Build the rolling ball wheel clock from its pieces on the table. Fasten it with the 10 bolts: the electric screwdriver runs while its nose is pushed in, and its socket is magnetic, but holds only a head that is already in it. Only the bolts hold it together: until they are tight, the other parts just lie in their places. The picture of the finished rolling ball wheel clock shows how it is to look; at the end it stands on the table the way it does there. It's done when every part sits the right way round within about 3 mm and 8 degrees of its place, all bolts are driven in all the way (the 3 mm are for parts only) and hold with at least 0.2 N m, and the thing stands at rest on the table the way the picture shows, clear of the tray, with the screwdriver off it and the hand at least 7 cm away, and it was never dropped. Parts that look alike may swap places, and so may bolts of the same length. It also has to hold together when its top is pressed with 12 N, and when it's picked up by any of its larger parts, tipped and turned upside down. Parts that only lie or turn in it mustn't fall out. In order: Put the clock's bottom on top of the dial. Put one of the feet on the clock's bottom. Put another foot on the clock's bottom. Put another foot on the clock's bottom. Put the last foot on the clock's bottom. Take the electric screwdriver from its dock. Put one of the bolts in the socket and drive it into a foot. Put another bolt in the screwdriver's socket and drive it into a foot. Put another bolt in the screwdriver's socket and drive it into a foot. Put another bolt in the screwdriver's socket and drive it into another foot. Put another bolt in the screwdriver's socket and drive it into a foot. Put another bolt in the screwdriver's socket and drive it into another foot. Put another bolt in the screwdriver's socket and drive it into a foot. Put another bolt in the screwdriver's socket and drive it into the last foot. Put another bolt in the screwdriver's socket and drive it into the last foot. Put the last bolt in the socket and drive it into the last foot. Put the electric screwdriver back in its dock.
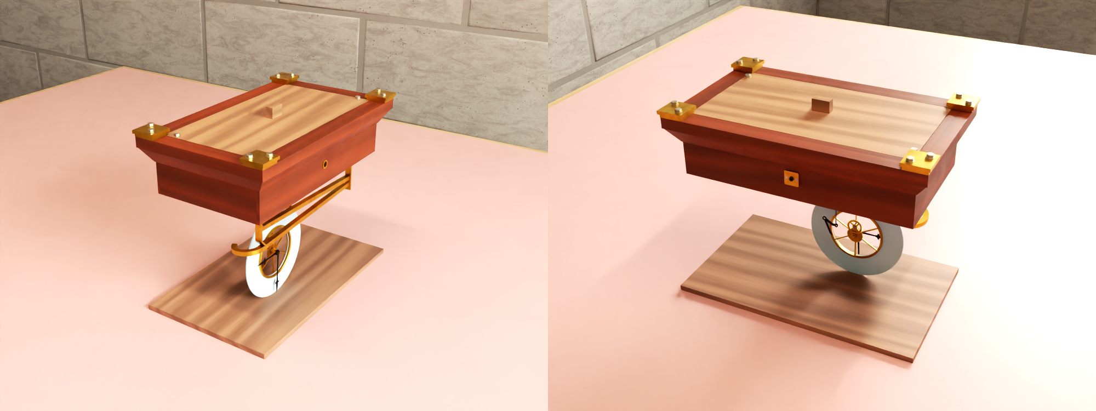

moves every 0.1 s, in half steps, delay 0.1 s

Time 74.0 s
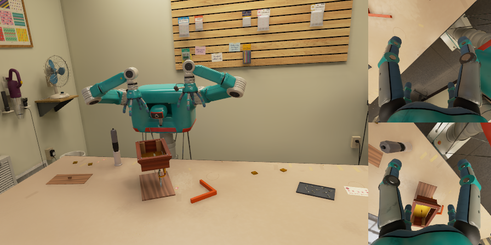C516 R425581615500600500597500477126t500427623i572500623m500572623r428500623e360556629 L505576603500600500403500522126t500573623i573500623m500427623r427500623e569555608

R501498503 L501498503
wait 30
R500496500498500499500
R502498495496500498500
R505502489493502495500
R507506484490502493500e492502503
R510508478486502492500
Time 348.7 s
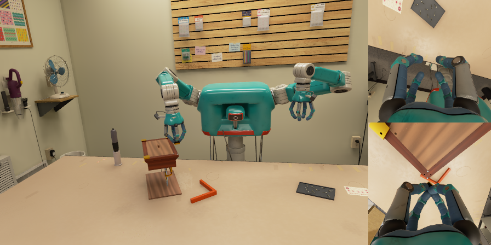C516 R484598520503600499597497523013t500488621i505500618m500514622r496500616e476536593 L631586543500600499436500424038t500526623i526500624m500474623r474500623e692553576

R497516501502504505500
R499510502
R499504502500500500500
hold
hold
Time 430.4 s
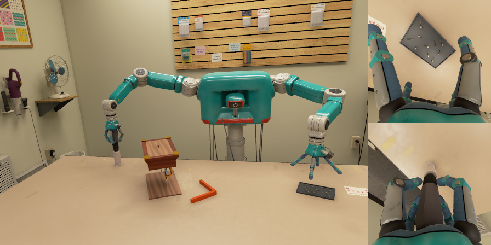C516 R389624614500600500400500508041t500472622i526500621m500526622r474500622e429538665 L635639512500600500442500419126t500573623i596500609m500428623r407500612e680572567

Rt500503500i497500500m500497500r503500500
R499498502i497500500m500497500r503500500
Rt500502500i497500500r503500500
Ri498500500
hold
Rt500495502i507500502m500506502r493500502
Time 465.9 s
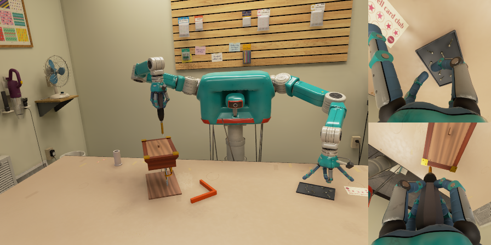C516 R465569578500600501406500535025t500480622i520500622m500519623r482500622e432530641 L648651509500600500476500403012t500513611i596500608m500487611r408500612e682578570

R512500477503500499500t501524486i466498476m504464474r530498481
R509502484t501524485i466498475m504464473r530498480
R504502491t501524485i466498475m504464473r530498480
R502500496t501524485i466498475m504464473r530498480
R502498501t501524485i466498475m504464473r530498480
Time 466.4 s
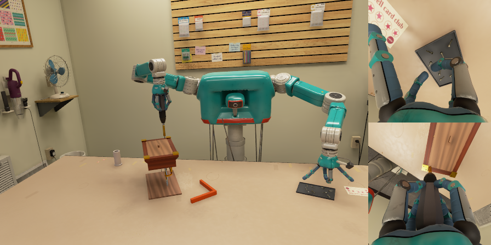C516 R467571574501600503406500535025t500480622i520500622m500519623r482500623e434530636 L647651509500600500476500403012t500513611i596500608m500487611r408500612e682578570

Rt501524485i466498475m504464473r530498480
R501494503t501524485i466498475m504465473r530498480
Rt501524485i466498475m504465473r530498480
Rt501524485i466498475m504465473r530498480
Rt501524486i466498476m504465474r530498481
Rt501524486i466498476m504465474r530498481
Rt501524485i466498475m504465473r530498480
Rt501524485i465498475m504465473r530498480
Rt501524485i466498475m504465473r530498480
R499496502t501524486i466498476m504465474r530498481
R499498502t501524486i466498476m504465474r530498481
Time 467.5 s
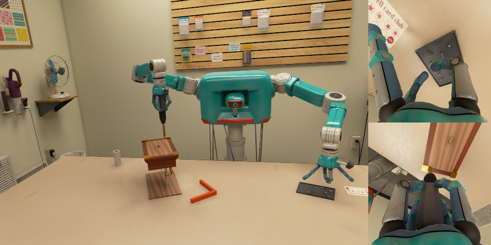C516 R467571574501600503406500535025t500480622i520500622m500519623r482500623e434531636 L647651509500600500476500403012t500513611i596500608m500487611r408500612e682578570

R499498502t501524485i466498475m504465473r530498480
Rt501524485i465498475m504465473r530498480
R501498503t501524485i465498475m504465473r530498480
R501498503t501524485i466498475m504465473r530498480
R501498503t501524485i466498475m504465473r530498480
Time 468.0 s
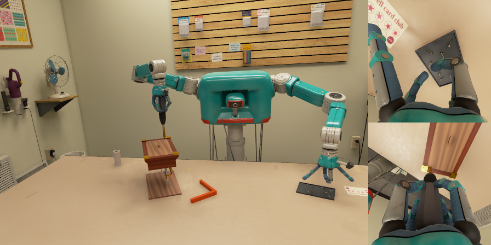C516 R467573574501600503406500535025t500480622i520500622m500519623r482500623e433531636 L647651509500600500476500403012t500513611i596500608m500487611r408500612e682578570

R501498503t501524486i466498476m504465474r530498481
R501498503t501524486i466498476m504465474r530498481
R501498503t501524485i466498475m504465473r530498480
Rt501524485i465498475m504465473r530498480
R499496502t501524485i465498475m504465473r530498480
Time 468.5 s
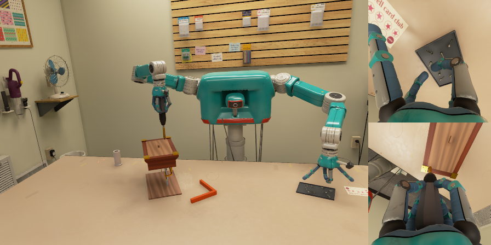C516 R467574574501600503406500535025t500480622i520500622m500519623r482500623e433531636 L647651509500600500476500403012t500513611i596500608m500487611r408500612e682578570

Rt501524486i466498476m504465474r530498481
Rt501524486i466498476m504465474r530498480
R501494503t501524486i466498476m504465474r530498480
Rt501524485i465498475m504465473r530498480
Rt501524485i465498475m504465473r530498480e495536487
Rt501524485i465498475m504465473r530498480
Rt501524486i466498476m504465474r530498480
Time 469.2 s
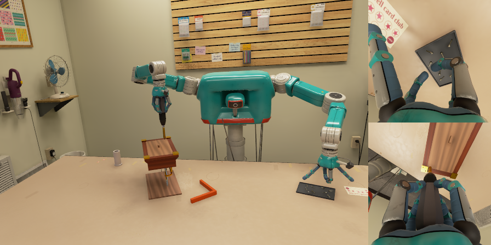C516 R467574574501600503406500535025t500480622i520500622m500519623r482500623e432536634 L648651509500600500476500403012t500513611i596500608m500487611r408500612e682578570

Rt501524486i466498476m504465474r530498480
Rt501524486i466498476m504465474r530498480
Rt501524486i465498476m504465474r530498480
Rt501524486i465498476m504465474r530498480
Rt501524485i465498476m504465474r530498480
Rt501525485i466498475m504465474r530498480
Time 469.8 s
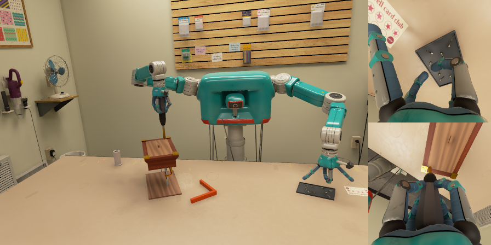C516 R467574574501600503406500535025t500480622i520500622m500519623r482500623e432536634 L647651509500600500476500403012t500513611i596500608m500487611r408500612e682578570

Rt501524485i465498475m504465474r530498480
R501498503t501524486i465498476m504465474r530498480
R501502503t501524486i465498476m504465474r530498480
R501506503t501524486i466498476m504465474r530498480
Rt501524485i466498476m504465474r530498480
Rt501524485i466498476m504465474r530498480
Rt501524486i466498476m504465474r530498480
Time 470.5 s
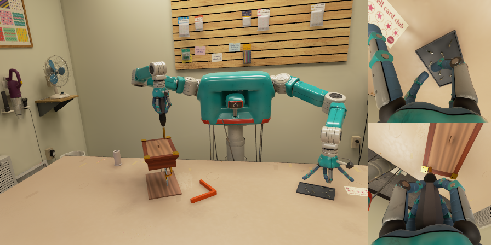C516 R467575574501600502406500535025t500481622i520500622m500519623r482500623e432536635 L648651509500600500476500403012t500513611i596500608m500487611r408500612e682578570

Rt501524486i466498476m504465474r530498480
Rt501524486i466498476m504465474r530498480
Rt501524486i466498476m504465474r530498480e498512495
R499504502t501524486i466498476m504465474r530498480
Rt501524485i466498475m504465474r530498480
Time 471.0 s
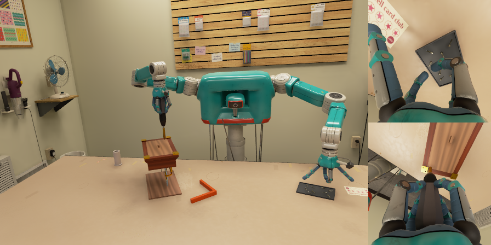C516 R467575574501600502406500535025t500481622i520500622m500519623r482500623e432537634 L647651509500600500476500403012t500513611i596500608m500487611r408500612e682578570

Rt501524486i465498476m504465474r530498480
Rt501524486i466498476m504465474r530498480
R501504503t501524486i466498476m504465474r530498480
Rt501524486i466498476m504465474r530498480
R499504502t501524485i466498476m504465474r530498480
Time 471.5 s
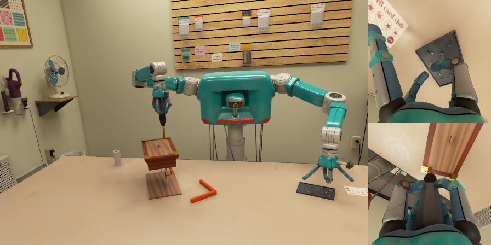C516 R467575574500600502406500535025t500481622i520500622m500519623r482500623e432538634 L648651509500600500476500403012t500513611i596500608m500487611r408500612e682578570

Rt501524485i466498476m504465474r530498480
Rt501524486i466498476m504465474r530498480
Rt501524486i466498476m504465474r530498480
R501504503t501524486i466498476m504465474r530498480
Rt501524486i466498476m504465474r530498480
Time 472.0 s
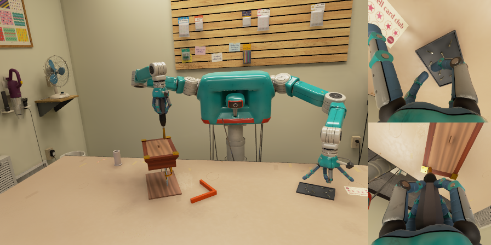C516 R467575574501600502406500535025t500481622i520500622m500519623r482500623e432538634 L648651509500600500476500403012t500513611i596500608m500487611r408500612e682578570

R499504502t501524485i466498476m504465474r530498480
Rt501524485i466498476m504465474r530498480
Rt501524486i466498476m504465474r530498480
Rt501524486i466498476m504465474r530498480
R499504502t501524486i466498476m504465474r530498480
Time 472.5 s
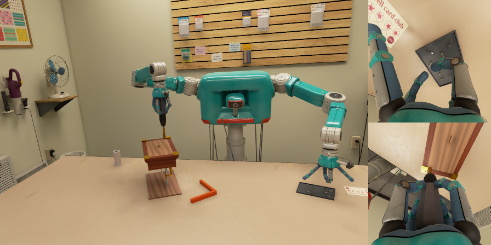C516 R467575574500600502406500535025t500481622i520500622m500519623r482500623e432538634 L648651509500600500476500403012t500513611i596500608m500487611r408500612e682578570

Rt501524486i466498476m504465474r530498480
Rt501524486i466498476m504465474r530498480
R501504503t501524486i466498476m504465475r530498480 L500498500t500499499m500501499
Rt501524486i466498476m504465475r530498480 L502506495500496500500t500497498i499500501m500505497r497500497
R499504502t501524486i466498477m504465475r530498480 L507514490500492500500t500495497i496500504m500508495r501500500
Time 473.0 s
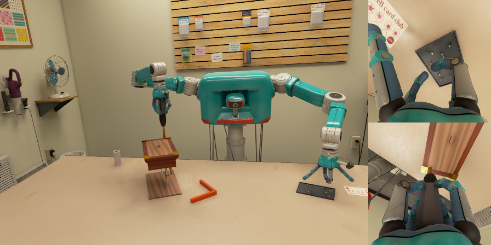C516 R467575574500600502406500535025t500481622i520500622m500519623r482500623e432538634 L648652508500600500477500403010t500512610i596500609m500488610r408500612e681578569

Rt501524486i466498477m504465475r530498480 L511524485500488500500i493500505r503500502
Rt501524486i466498476m504465475r530498480 L512530483498488499500t500501502i497500503m500498502r501500500
Rt501524486i466498476m504465475r530498480 L510528487498492499500i503500497r491500493
R501504503t501524486i466498476m504465475r530498480 L505522493500496500500
Rt501524486i466498476m504465475r530498480 L503514499500498500500
